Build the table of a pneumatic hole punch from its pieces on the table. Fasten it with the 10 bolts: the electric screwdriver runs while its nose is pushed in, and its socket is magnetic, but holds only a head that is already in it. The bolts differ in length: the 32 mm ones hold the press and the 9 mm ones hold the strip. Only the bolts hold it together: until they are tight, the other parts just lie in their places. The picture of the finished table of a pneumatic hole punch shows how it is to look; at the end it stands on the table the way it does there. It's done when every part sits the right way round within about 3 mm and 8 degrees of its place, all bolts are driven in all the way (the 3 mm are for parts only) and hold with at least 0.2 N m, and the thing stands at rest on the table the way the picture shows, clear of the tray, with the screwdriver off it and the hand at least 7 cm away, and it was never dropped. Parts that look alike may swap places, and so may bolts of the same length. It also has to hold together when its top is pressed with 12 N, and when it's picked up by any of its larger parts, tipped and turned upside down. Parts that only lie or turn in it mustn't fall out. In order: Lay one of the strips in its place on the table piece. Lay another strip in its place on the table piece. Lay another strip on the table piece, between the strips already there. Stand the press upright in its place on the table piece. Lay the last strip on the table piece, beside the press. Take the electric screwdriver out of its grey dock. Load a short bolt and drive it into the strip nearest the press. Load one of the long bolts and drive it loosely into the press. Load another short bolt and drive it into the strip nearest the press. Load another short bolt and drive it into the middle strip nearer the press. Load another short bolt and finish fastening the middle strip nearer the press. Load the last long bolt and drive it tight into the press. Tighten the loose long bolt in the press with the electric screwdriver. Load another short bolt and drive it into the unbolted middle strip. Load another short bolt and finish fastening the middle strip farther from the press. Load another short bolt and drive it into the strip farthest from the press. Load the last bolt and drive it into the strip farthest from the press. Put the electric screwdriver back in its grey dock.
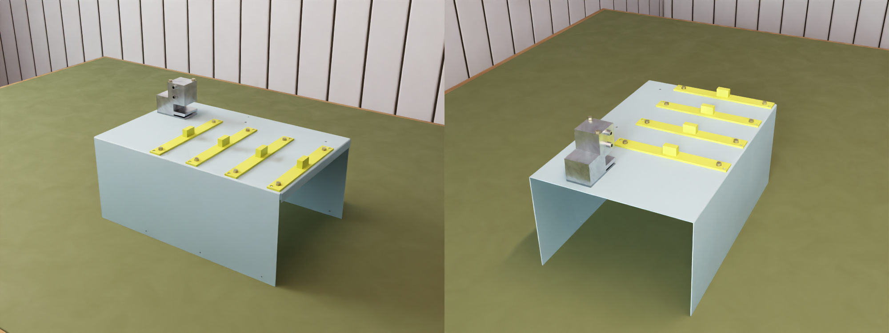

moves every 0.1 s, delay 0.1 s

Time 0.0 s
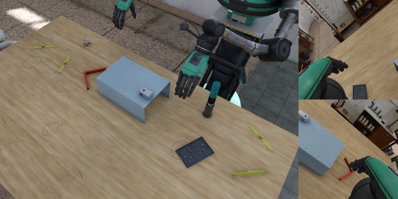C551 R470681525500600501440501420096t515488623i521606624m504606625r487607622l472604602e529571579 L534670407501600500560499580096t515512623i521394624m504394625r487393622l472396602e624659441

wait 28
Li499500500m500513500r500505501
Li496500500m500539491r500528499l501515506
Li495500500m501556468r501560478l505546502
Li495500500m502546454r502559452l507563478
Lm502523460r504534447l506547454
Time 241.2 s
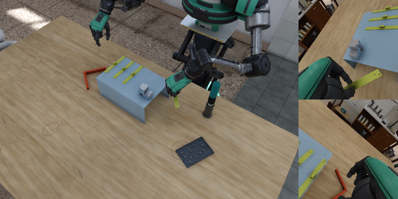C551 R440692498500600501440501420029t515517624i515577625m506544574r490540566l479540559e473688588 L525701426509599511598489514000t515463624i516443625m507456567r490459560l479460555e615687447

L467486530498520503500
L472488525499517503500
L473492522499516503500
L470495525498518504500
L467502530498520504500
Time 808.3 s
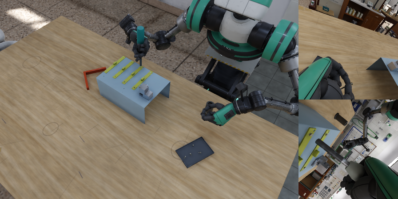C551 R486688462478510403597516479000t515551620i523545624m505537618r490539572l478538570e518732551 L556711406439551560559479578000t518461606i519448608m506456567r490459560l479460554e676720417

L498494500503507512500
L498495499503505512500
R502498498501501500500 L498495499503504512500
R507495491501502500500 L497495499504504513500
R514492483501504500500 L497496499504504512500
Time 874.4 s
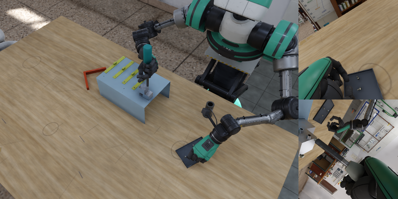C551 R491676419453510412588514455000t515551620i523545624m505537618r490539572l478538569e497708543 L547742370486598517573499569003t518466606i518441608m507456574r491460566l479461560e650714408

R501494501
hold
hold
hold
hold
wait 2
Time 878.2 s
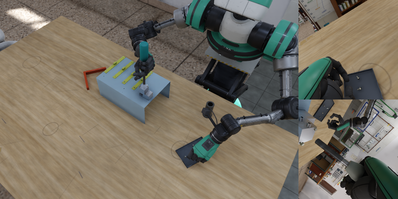C551 R487674418454510412588515456000t515551620i523545624m505537618r490539572l478538569e496707541 L547741370486598516573499569003t518466606i518441608m507456574r491460566l479461560e650714408

R487504498
R494504499
R498501500
R500498500501500500500
hold
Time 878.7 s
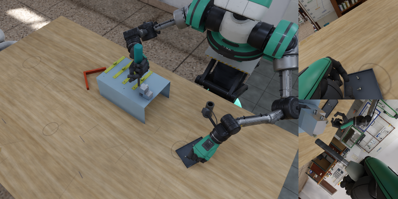C551 R482675418454510412588516456000t515551620i523545624m505537618r490539572l478538569e497707539 L547741370486598516573499569003t518466606i518441608m507456574r491460566l479461560e650714408

hold
R501499501
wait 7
R503500500
R505501500
R504502500
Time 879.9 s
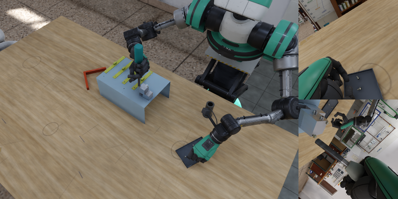C551 R482675417454510412588516456000t515551620i523545624m505537618r490539572l478538569e496707539 L547741370486598516573499569003t518466606i518441608m507456574r491460566l479461560e650714408

R502502501
R501502501
R500501501
hold
R501500501
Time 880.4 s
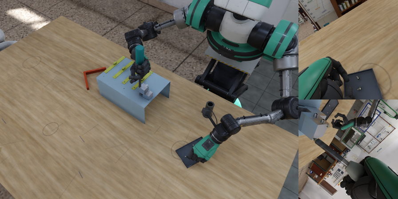C551 R483677417454510412588516456000t515551620i523545624m505537618r490539572l478538569e497708540 L547741370486598516573499569003t518466606i518441608m507456574r491460566l479461560e650714408

hold
R500500501
hold
R500501500
hold
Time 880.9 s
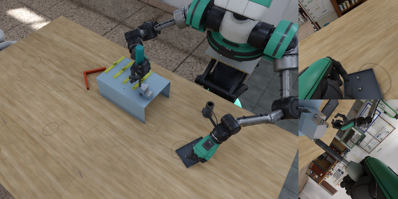C551 R483677418454511412588516456000t515551620i523545624m505537618r490539572l478538569e497707540 L547741370486598516573499569003t518466606i518441608m507456574r491460566l479461560e650714408

hold
hold
R501502501
hold
R500502501
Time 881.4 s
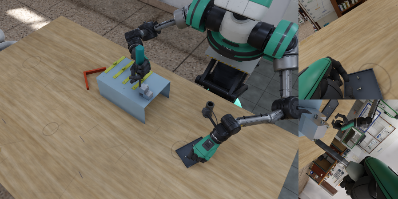C551 R483677418454511412588517456000t515551620i523545624m505537618r490539572l478538569e497707540 L547741370485598516573499569003t518466606i518441608m507456574r491460566l479461560e650714408

R500502500
hold
hold
hold
hold
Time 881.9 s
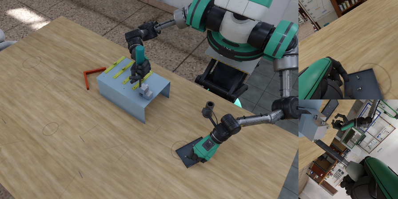C551 R483677417454511412588516456000t515551620i523545624m505537618r490539572l478537569e497708540 L547741370485598516573499569003t518466606i518441608m507456574r491460566l479461560e650714408

hold
hold
R500503501
hold
hold
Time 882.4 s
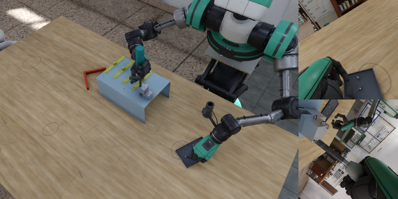C551 R483678418454511412588516456000t515551620i523545624m505537618r490539572l478537569e497708540 L547741370485598516573499569003t518466606i518441608m507456574r491460566l479461560e650714408

hold
R499503501
hold
hold
R500503501
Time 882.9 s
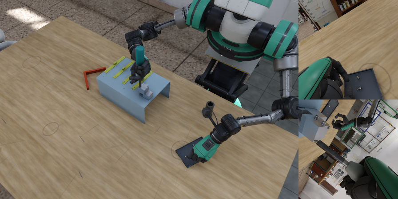C551 R483678417454511412588516456000t515551620i523545624m505537618r490539572l478537569e497708540 L547741370485598516573499569003t518466606i518441608m507456574r491460566l479461560e650714408

hold
hold
R501502500
hold
R501503500
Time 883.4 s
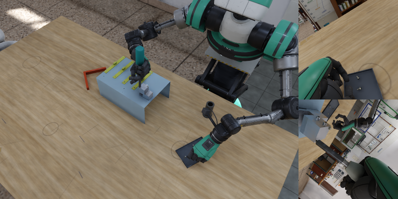C551 R483678418454511412588517456000t515551620i523545624m505536618r490539572l478537569e497708540 L547741370485598516573499569003t518466606i518441608m507456574r491460566l479461560e650714408

hold
hold
hold
R500503500
hold
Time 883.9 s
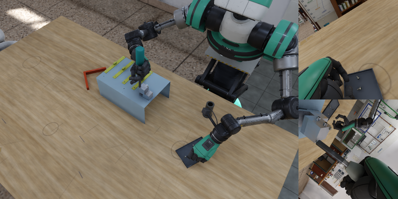C551 R483678418454511412588517456000t515551620i523545624m505536618r490539572l478537569e497708540 L547741370485598516573499569003t518466606i518441608m507456574r491460566l479461560e650714408

hold
hold
R501503500
hold
hold
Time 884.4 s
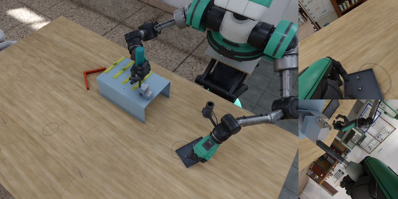C551 R483679418454511412588517456000t515551620i523545624m505536618r490539572l478537569e497708540 L547741370485598516573499569003t518466606i518441608m507456574r491460566l479461560e650714408

hold
hold
hold
hold
hold
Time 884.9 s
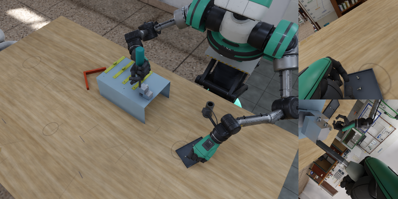C551 R483679418454511412588517456000t515551620i523545624m505536618r490539572l478537569e497708540 L547741370485598516573499569003t518466606i518441608m507456574r491460566l479461560e650714408

Re509517491
hold
R500503500
R501503500
hold
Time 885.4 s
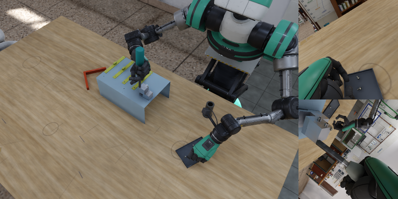C551 R483679418454511412588517456000t515551620i523545624m505536618r490539572l478538569e499712537 L547741370485598516573499569003t518466606i518441608m507456574r491460566l479461560e650714408

hold
hold
hold
hold
R501503500
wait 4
R501504500
hold
R501503500
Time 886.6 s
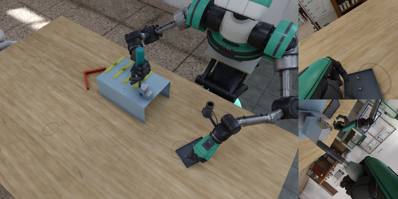C551 R483679418454511412588517456000t515551620i523545624m505536618r490539572l478538569e499712537 L547741370485598516573499569003t518466606i518441608m507456574r491460566l479461560e650714408

hold
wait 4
Re505508498
hold
R501501500
R501498501
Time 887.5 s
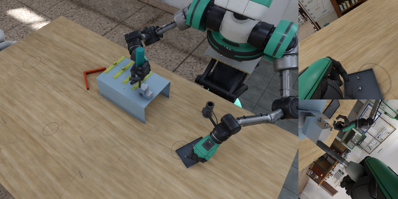C551 R483679418454511412588517456000t515551620i523545624m505536618r490539572l478537569e500713536 L547741370485598516573499569003t518466606i518441608m507456574r491460566l479461560e650714408

R501495501
R501492501
R501488501
R501484501
R501488500
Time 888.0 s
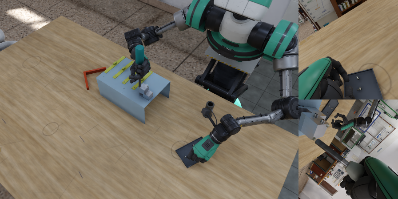C551 R483676418454510412588517456000t515551620i523545624m505536618r490539572l478538569e499712536 L547741370486598517573499569003t518466606i518441608m507456574r491460566l479461560e650714408

R501495500
hold
hold
R500498501
hold
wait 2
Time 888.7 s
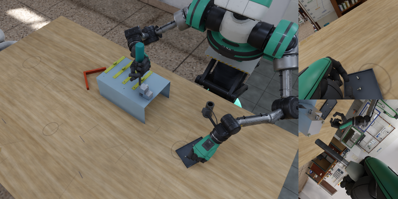C551 R483674418454510412588516456000t515551620i523545624m505536618r490539572l478538569e499711535 L547741370486598516573499569003t518466606i518441608m507456574r491460566l479461560e650714408

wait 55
L499503502
L498508503500501500500
L497516505500502500500
L496521507500502500500
L497521506500502500500
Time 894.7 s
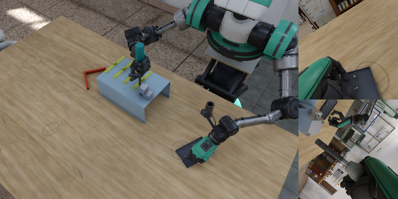C551 R483674418454510412588516456000t515551620i523545624m505536618r490539572l478538569e499711535 L546746371486598517574499567003t518466606i518441608m507456574r491460566l479461560e649715409

L499516503
L500509501
hold
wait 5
L501501500
L501502500
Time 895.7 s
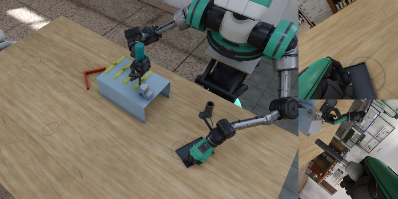C551 R483674418454510412588516456000t515551620i523545624m505536618r490539572l478538569e499711535 L545752372486598517575499566003t518466606i518441608m507456574r491460566l479461560e649718411

L501503500
L500503500
L500499500
Lt499500501
hold
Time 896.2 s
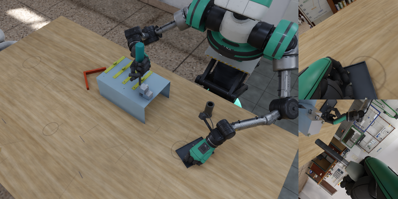C551 R483674418454510412588516456000t515551620i523545624m505536618r490539572l478538569e499711535 L545753372486598517575499566002t518466606i518441607m507456574r491460566l479461560e649718411

hold
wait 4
L500501501
L501503501
Lt500496500i500505500
L501503500
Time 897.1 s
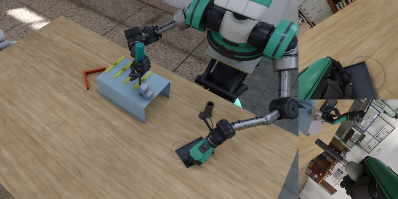C551 R483674418454510412588516456000t515551620i523545624m505536618r490539572l478538569e499711535 L545753372486598517575499566002t517465606i518441608m507456574r491460566l479461560e649718411

hold
Li500504500
Lt500499501i501504501
Lt500499501
Lt500497500i500502500
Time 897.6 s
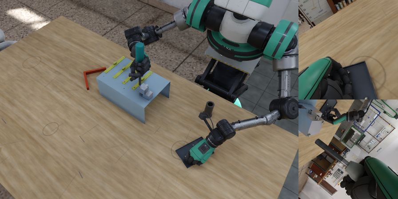C551 R483674418454510412588516456000t515551620i523545624m505536618r490539572l478538569e499711535 L545753372486598517575499566000t518461606i519447607m507456574r491460566l479461560e649718411

Lt500500499i500501499
Lt500497498i500503498m500500497r500499498l500500498
Lr500500497l501500497
Lm500500497
Lm500500497r500500497l501499497
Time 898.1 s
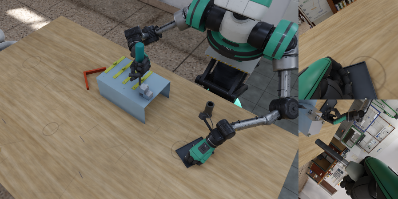C551 R483674418454510412588516456000t515551620i523545624m505536618r490539572l478538569e499711535 L545753372486598517575500566000t518461605i519448607m507456572r491460564l479461558e649718411

L501499501m500500497r500500497
L501494501t500498499m500500497l500500498
L501489500i500502499m500500497r499499498l500500498
L500486500
L501488500l500499499
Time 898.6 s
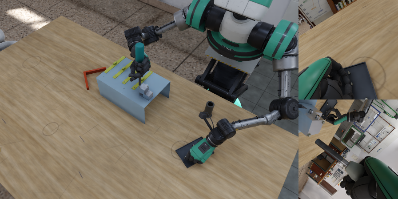C551 R483674417454510412588516456000t515551620i523545624m505536618r490539572l478538569e499711535 L545752372486598517575499566000t518461606i519448608m507456568r491460561l479460555e649718411

L501491500
L501494500
L500497500
Ll500500501
hold
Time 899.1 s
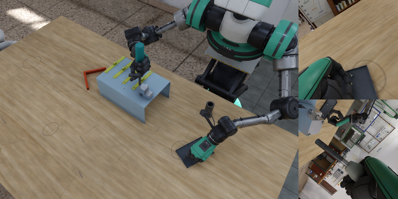C551 R483674418454510412588516456000t515551620i523545624m505536618r490539572l478538569e499711535 L545747372486598517575499566000t518461606i519448608m507456567r490459560l479459554e649716410

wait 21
Lt501498500
hold
hold
hold
hold
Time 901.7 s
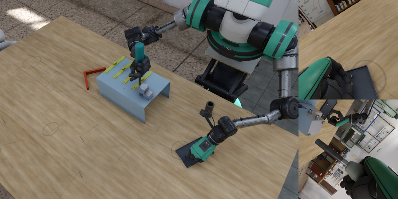C551 R483674418454510412588516456000t515551620i523545624m505536618r490539572l478538569e499711535 L545747372486598517575499566000t518461606i519448608m507456567r490459560l478459554e649716410

hold
hold
hold
Lt500498499
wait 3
L501499501
L501495502502500502500
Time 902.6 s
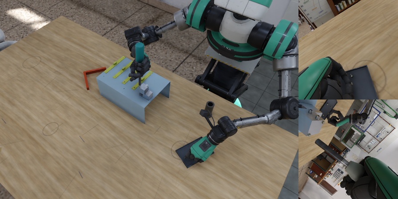C551 R483674418454510412588516456000t515551620i523545624m505536618r490539572l478538569e499711535 L545747372486598517575499566000t518461606i519448608m507456567r490459560l478459554e649716410

L503491505504500504500
L508484511508499508500
L513479517512499512500
L518475520514499515500
R502498500 L521473522516499517500
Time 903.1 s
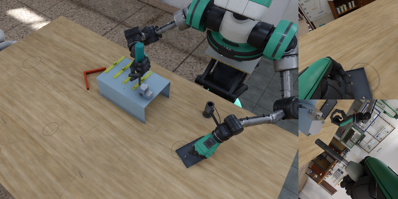C551 R483674418454510412588516456000t515551620i523545624m505536618r490539572l478538569e499711535 L548741377476593527574500567000t518461606i519448608m507456567r490459560l478459554e655718411

R508498498501501500500 L523471523517499517500
R515497494501503500500 L522470522518500517500
R525495490500505499500 L520471521518500517500i501503498
R532493486500506499500 L516473520518499518500
R541492482500507500500 L511476518518499518500
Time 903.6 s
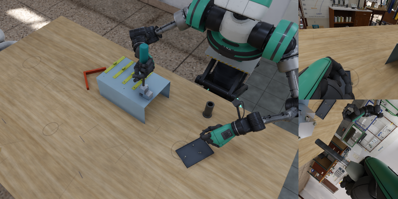C551 R488673415451511414587516453000t515551620i523545624m505536618r490539572l478538569e499711533 L557726388451571551573501569000t518461606i519448608m507456567r490459560l478459554e671721417

R546491480501507500500 L506478515518499518500m500500501
R549490480500508499500e511504462 L501480513518500518500
R549487481500508499500 L497482511518500518500
R550487480500508499500 L491482509517499517500
R549488480500508499500 L486482508517499517500
